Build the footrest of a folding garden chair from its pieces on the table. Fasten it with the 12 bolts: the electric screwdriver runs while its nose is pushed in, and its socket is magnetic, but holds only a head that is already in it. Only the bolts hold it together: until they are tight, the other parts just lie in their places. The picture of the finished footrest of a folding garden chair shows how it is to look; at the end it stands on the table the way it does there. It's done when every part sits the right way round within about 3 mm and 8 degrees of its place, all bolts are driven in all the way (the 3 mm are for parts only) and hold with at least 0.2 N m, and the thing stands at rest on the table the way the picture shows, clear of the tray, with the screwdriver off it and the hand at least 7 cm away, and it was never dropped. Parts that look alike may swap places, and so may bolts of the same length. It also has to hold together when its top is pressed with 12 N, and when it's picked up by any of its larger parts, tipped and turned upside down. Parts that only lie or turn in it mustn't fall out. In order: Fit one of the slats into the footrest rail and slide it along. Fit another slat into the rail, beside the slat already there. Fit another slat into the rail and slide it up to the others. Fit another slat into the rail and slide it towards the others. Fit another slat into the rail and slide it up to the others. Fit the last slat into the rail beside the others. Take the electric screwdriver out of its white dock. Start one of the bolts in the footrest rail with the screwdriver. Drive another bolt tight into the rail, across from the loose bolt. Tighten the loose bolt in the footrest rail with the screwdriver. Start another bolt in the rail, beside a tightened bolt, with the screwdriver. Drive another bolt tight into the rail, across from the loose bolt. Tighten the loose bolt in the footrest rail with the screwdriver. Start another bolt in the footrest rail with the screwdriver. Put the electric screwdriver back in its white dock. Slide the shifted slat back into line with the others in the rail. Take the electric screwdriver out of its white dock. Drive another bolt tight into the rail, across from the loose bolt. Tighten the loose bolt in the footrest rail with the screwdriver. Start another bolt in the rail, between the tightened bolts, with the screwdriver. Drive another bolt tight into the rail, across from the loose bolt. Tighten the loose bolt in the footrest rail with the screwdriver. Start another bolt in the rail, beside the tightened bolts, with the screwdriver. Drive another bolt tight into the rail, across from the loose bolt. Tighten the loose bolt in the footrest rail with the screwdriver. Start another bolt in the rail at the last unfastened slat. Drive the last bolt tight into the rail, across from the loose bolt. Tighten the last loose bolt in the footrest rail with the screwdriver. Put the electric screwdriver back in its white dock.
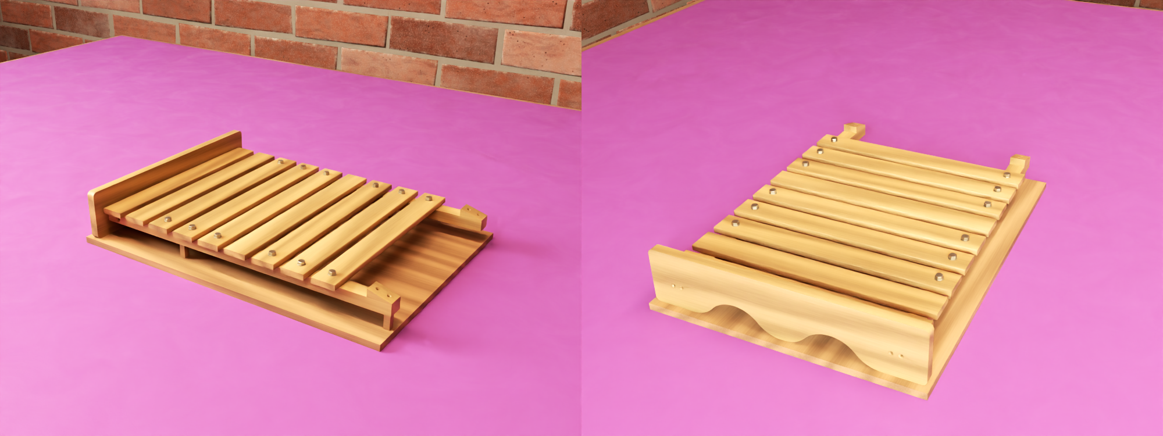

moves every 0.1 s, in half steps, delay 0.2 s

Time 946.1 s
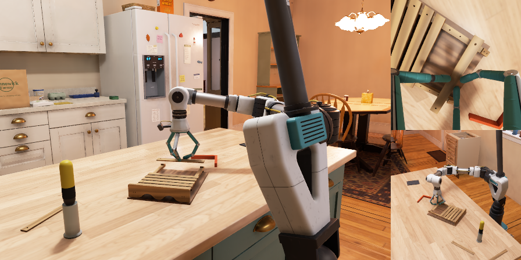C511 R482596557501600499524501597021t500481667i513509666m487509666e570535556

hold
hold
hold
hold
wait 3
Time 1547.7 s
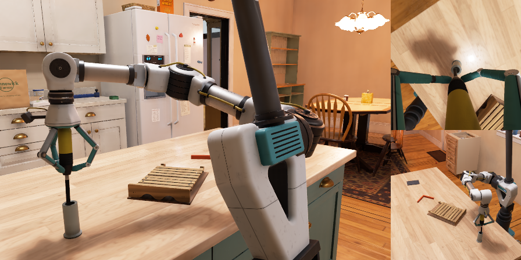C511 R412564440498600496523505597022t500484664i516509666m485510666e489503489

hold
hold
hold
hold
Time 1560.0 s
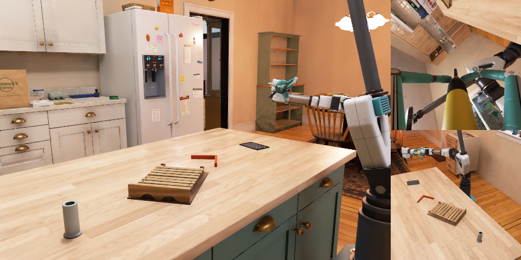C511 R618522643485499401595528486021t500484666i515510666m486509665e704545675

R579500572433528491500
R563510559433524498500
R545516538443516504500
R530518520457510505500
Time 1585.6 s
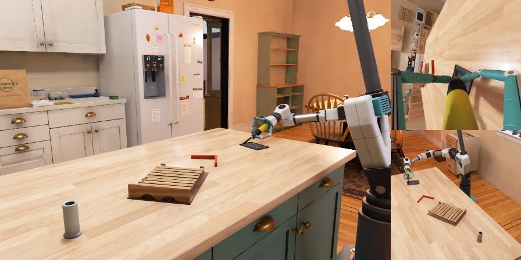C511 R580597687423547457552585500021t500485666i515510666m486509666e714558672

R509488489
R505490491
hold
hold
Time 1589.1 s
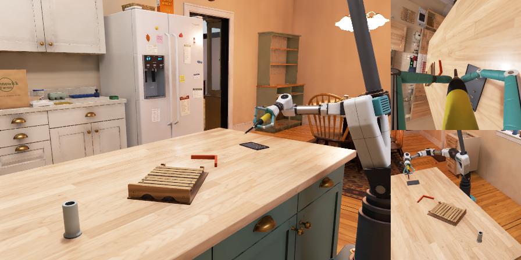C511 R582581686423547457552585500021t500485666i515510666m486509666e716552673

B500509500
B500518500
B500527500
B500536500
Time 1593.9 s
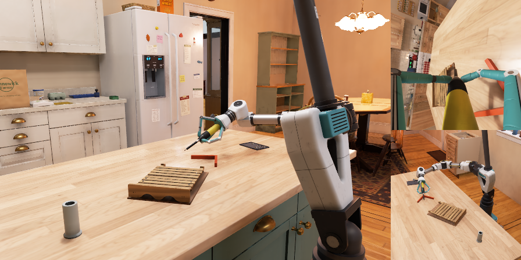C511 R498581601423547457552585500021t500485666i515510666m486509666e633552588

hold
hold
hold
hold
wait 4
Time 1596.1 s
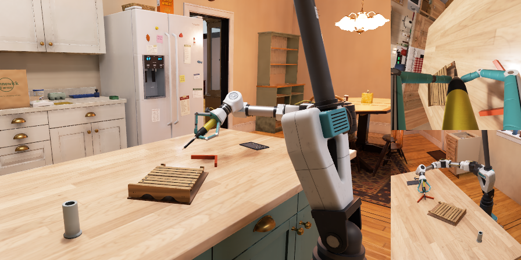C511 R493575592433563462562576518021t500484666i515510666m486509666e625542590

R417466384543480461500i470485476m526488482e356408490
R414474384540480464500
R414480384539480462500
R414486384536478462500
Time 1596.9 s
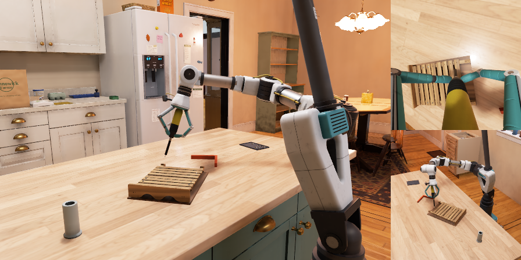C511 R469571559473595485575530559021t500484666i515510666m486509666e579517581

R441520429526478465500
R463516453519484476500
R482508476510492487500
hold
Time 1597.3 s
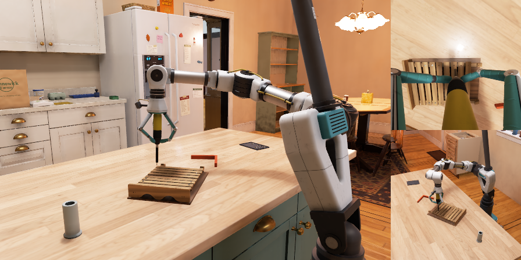C511 R457574545499600501569500573021t500484666i515509666m486509666e547510557

R500498497501500502500
R503496497
hold
hold
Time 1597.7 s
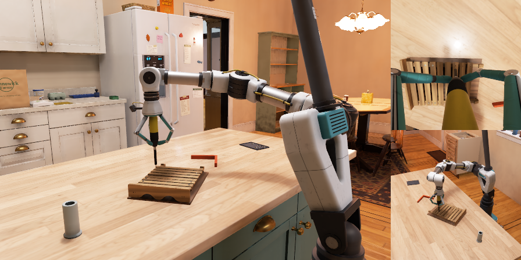C511 R457575544501600502568497574021t500484666i515509666m486509666e544511554

hold
R499496496
hold
hold
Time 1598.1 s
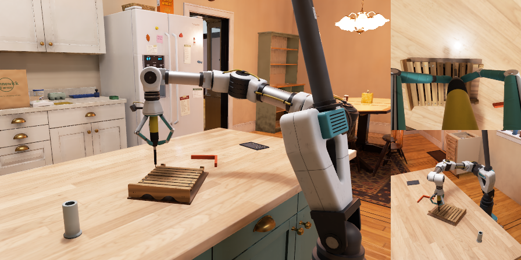C511 R457575544500600503568498574021t500484666i515509666m486509666e545511554

hold
hold
hold
hold
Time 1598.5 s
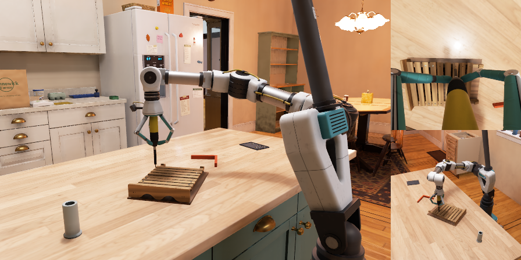C511 R457575544500600503568498574021t500484666i515509666m486509666e545511554

hold
hold
hold
hold
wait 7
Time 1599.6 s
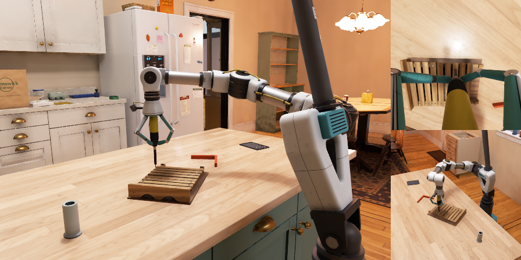C511 R457575544500600503568498574021t500484666i515509666m486509666e545511554

hold
R500498497
R497502497i471485477
R496504498
R496506498
R496506501
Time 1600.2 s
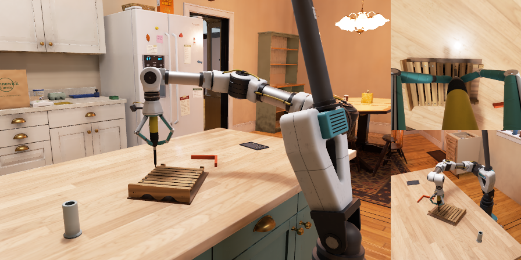C511 R457575544500600503568498574021t500484666i515509666m486509666e545511554

R496506501
R496504501
R497504500
R499502498
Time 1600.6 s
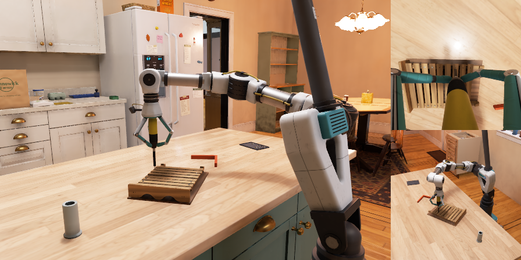C511 R456577544500600503568498574021t500484666i515509666m486509666e544512554

R500502497
hold
R502500496
R500500497
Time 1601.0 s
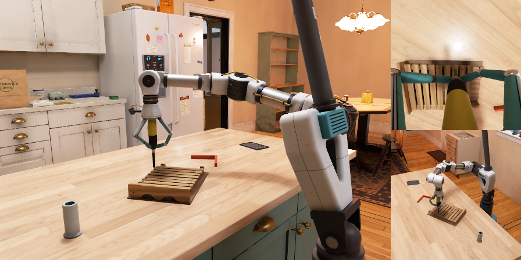C511 R455579545500600503568498574021t500484666i515509666m486509666e543513554

hold
hold
R502498496
R502500496
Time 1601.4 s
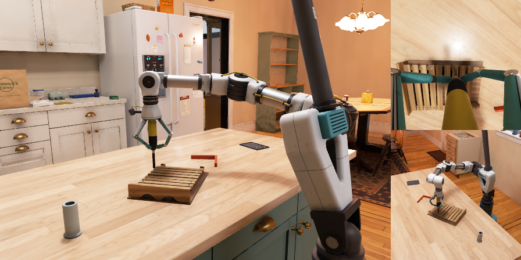C511 R455579545500600503568498574021t500484666i515509666m486509666e543513554

R502502496
R500496497
hold
hold
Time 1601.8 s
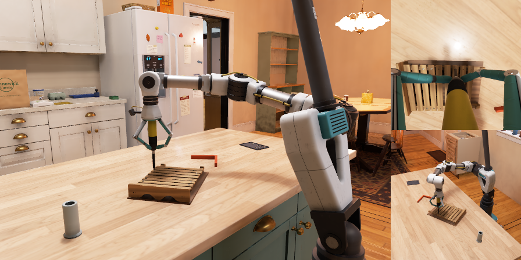C511 R455579545500600503568498574021t500484666i515509666m486509666e543513554

hold
R502496496
hold
hold
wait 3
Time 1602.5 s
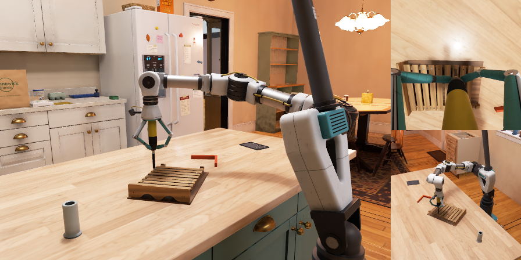C511 R455579544500600503568498574021t500484666i515509666m486509666e543513554

Ri470486477
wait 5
R502496499
hold
R503496500
hold
R504496499
hold
R502496499
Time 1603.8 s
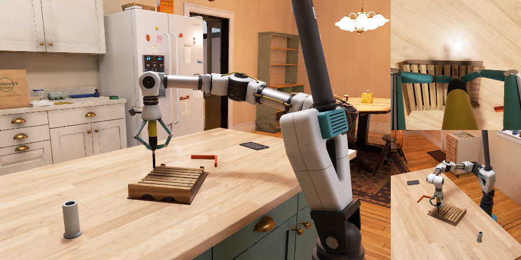C511 R455580545500600503568498574021t500484666i515510666m486509666e544513554

R500498497
R499498496
hold
R501498494
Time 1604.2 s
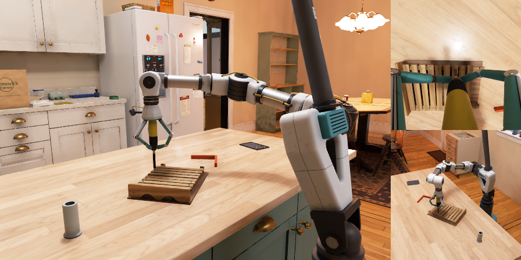C511 R455580545500600503568498574021t500484666i515510666m486509666e544513554

hold
hold
R500496497
hold
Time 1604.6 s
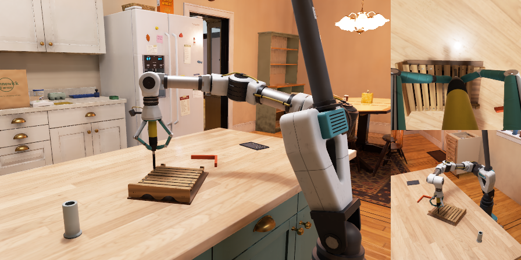C511 R455580545500600503568498574021t500484666i515510666m486509666e544513554

hold
hold
hold
R501496494
hold
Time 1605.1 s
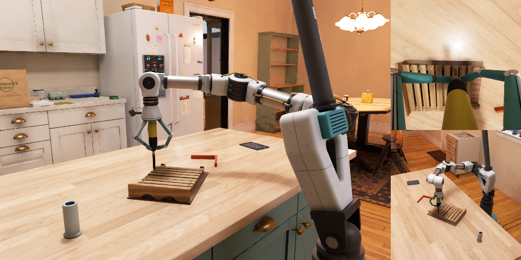C511 R455580545500600503568498574021t500484666i515510666m486509666e543513554

R501498494i471485477
hold
hold
R500498497
hold
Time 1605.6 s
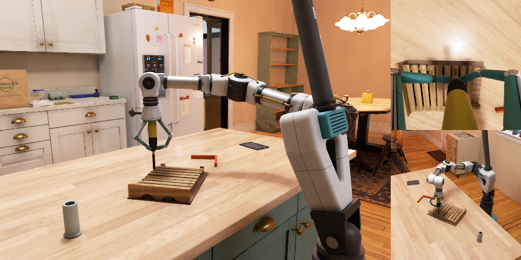C511 R455580544500600503568498574021t500484666i515509666m486509666e543513554

R502500496
hold
hold
R502496499
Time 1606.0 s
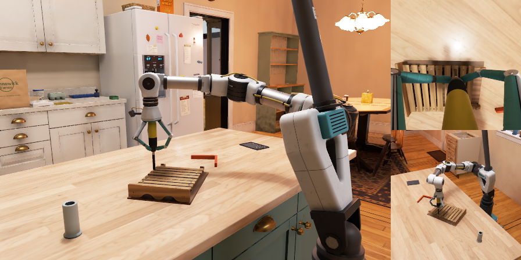C511 R455581544500600503568498574021t500484666i515509666m486509666e543514554

hold
hold
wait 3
Re490530498
hold
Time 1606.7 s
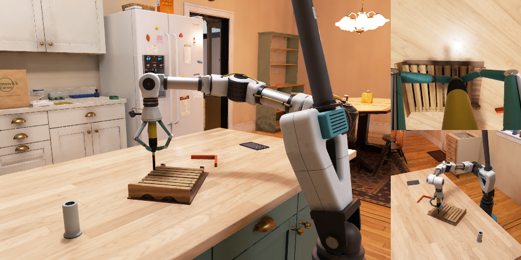C511 R455581544500600503568498574021t500484666i515509666m486509666e543514554

hold
hold
hold
hold
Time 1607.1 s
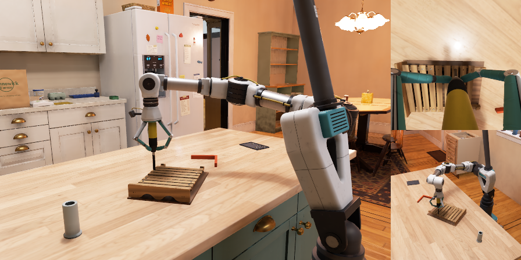C511 R455581545500600503568498574021t500484666i515509666m486509666e543517554

R502496496
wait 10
R500496497
hold
R502498499
R500498500
R501498502
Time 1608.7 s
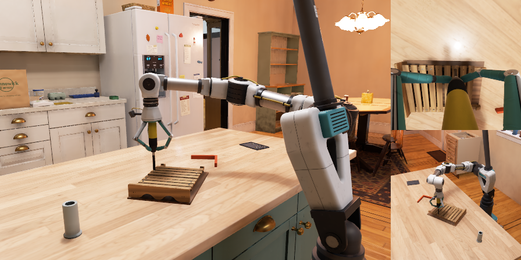C511 R455581544500600503568498574021t500484666i515509666m486509666e543517554

hold
hold
hold
hold
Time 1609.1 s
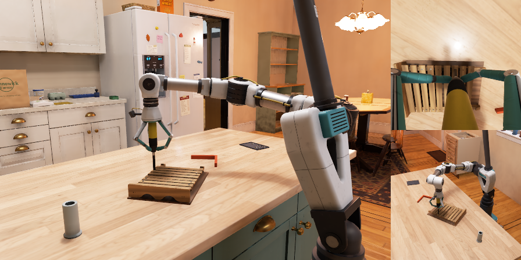C511 R455581545500600502568498574021t500484666i515509666m486509666e543517555

R500498497
R502498496
R501498494
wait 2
Rt500516490
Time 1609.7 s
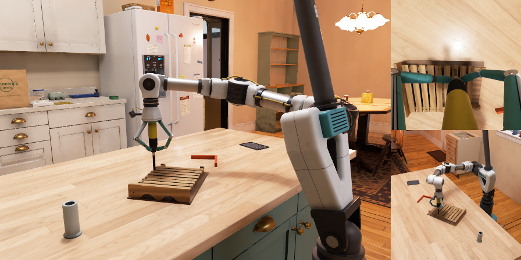C511 R455581545500600502568498574021t500484666i515509666m486509666e543517555

hold
hold
hold
hold
R500496497500500500500
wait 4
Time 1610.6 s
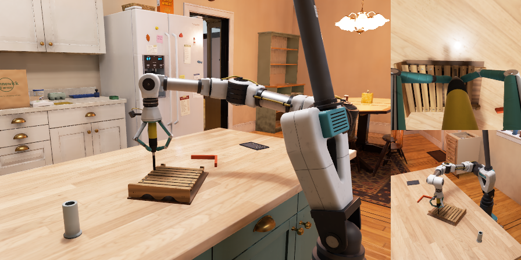C511 R455581545501600502568498574021t500484666i515509666m486509666e543517554

hold
Rm526487481
R500498497
R500500497
R500504497
R500506497
R500508497
R500506497
hold
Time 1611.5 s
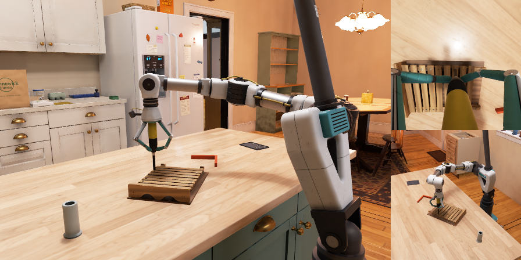C511 R455582545500600502568498574021t500484666i515509666m486509666e543518554

R500504497
hold
R500506497
hold
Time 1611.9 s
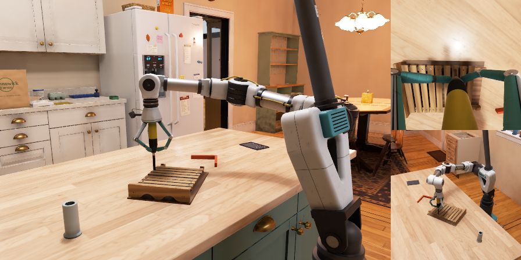C511 R455582545500600503568498574021t500484666i515509666m486509666e543518554

hold
hold
hold
hold
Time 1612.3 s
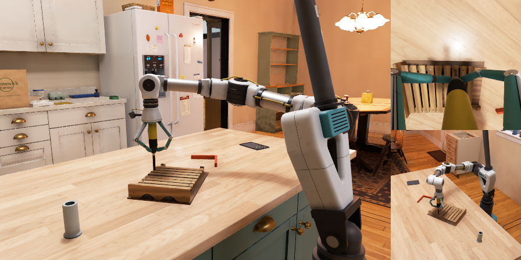C511 R455582545500600503568498574021t500484666i515509666m486509666e543518554

hold
Rm526488481
R500504497
hold
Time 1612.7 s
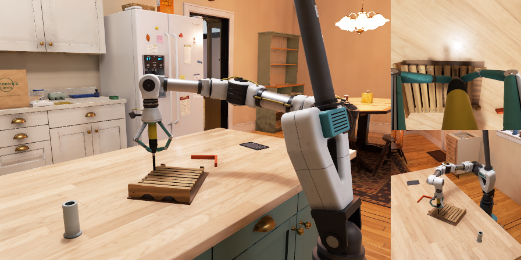C511 R455582545500600503568498574021t500484666i515509666m486509666e543518554

hold
Re494522502
hold
R500500497
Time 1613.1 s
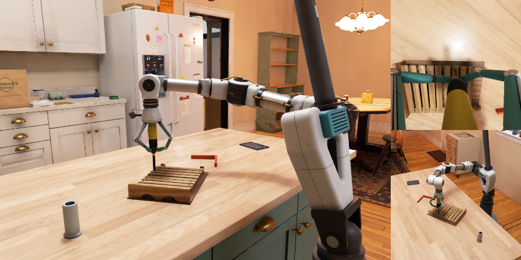C511 R455582545500600503568498574021t500484666i515509666m486509666e543518554

R500496497
R502494496
hold
hold
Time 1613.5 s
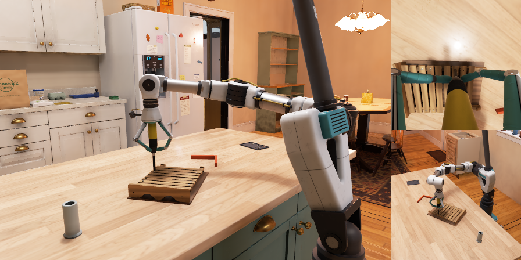C511 R455582545501600503568498574021t500484666i515509666m486509666e542520555

hold
hold
hold
hold
R500498497
hold
R500496497
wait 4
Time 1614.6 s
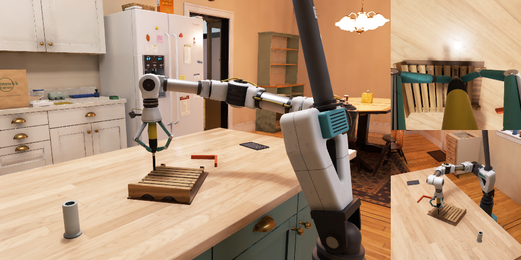C511 R455582545501600503568498574021t500484666i515509666m486509666e543519555

hold
hold
hold
hold
hold
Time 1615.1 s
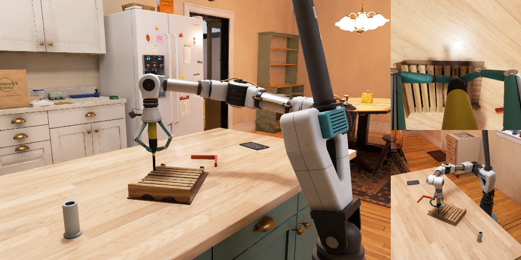C511 R455582545501600503568498574021t500484666i515509666m486509666e543519555

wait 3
Ri470486477
R500500497
R500502497
R502506499
hold
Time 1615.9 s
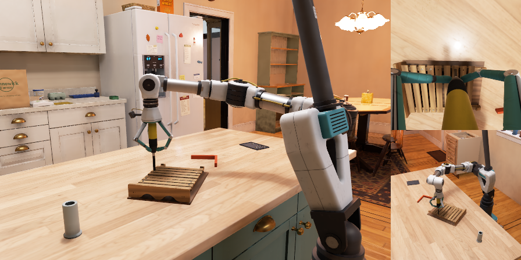C511 R455582545500600502568498574021t500484666i515509666m486509666e543520555

R500506500
R499506498
hold
hold
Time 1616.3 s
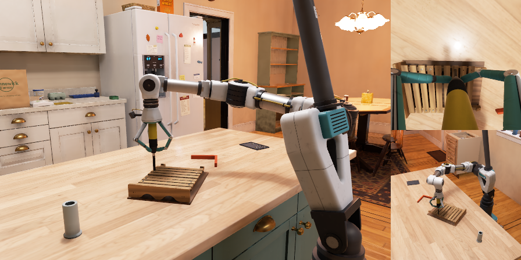C511 R455582545500600502568498574021t500484666i515509666m486509666e543520555

R499506496
R501506494
R502506496
Ri471486478
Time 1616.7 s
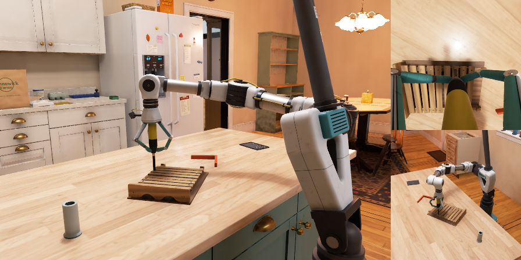C511 R455582545501600502568498574021t500485666i515510666m486509666e542520555

R503504497
hold
R503506500
R500506500
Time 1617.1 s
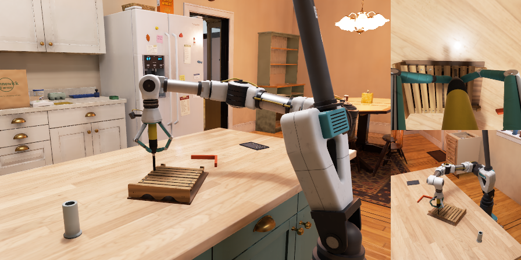C511 R455583544500600503568498574021t500484666i515510666m486509666e543520555

Ri471485477
hold
R500506497
hold
